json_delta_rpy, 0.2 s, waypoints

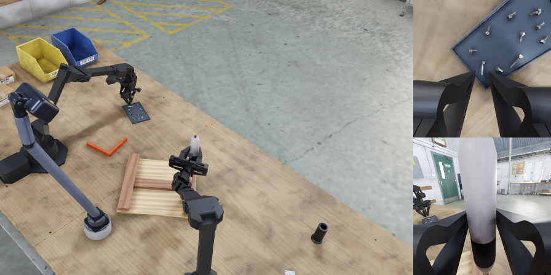R 416 -99 225, 89 45 0, 45 -89 1, 32. L 565 478 36, 0 0 -100, -86 -52 0, 20. Camera -453 -778 1339, 59 43 -69, 66 -74 10

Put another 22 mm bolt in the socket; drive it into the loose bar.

{"right": {"position": {"x": 0.0, "y": 0.0, "z": 0.2}, "rotation": {"roll": 0.0, "pitch": 0.0, "yaw": -0.1}, "grip": 0.34}, "left": {"position": {"x": 0.2, "y": 0.9, "z": -1.2}, "rotation": {"roll": 0.2, "pitch": -0.1, "yaw": 0.1}, "grip": 0.10}}
